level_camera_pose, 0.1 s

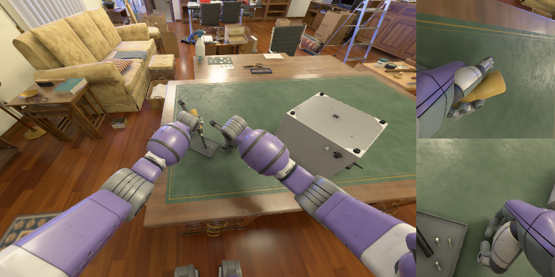R 79 540 374, -31 94 -11, 63 29 72, 2, tips 18 35 107, 18 59 108, 7 43 74, -10 40 66. L -27 484 548, 59 24 77, 55 -82 -16, 0, tips 65 -96 79, 21 -32 80, 5 -27 64, -11 -28 57. Base. Head -5 50. Camera 550, 0 77 64, 100 0 0
R520635344469594489563529572002t500500500i500500500m500500500r500500500 L493621387559524577555418484000t500500500i500500500m500500500r500500500 B500500500 E500500

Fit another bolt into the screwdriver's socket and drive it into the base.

R520635343469594489563529572001i501500501 L493622387559525577555418485000t499500501i501499493m500498497r500499497
